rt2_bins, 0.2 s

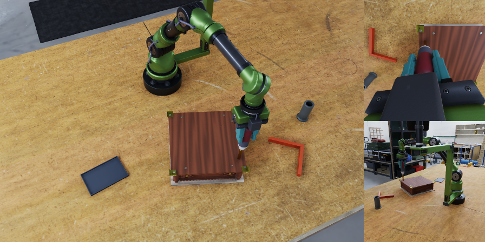R 517 78 232, 11 -2 -99, -19 -98 0, 33. Camera 943 -341 1097, -53 24 -81, 41 91 1

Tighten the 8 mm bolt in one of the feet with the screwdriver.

0 129 125 130 133 128 128 193
